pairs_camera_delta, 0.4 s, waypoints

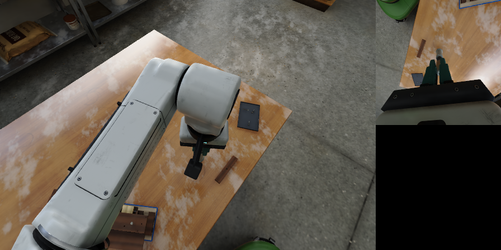R 33 62 450, 0 46 89, -100 -8 4, 12. Base. Head -24 62. Camera 720, 0 -47 -88

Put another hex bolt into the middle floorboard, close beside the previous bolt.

position x=+47 y=-56 z=-2 rotation rx=-0.1 ry=-11.7 rz=-22.0 | base forward=+0 left=+0 turn_left=+0.0
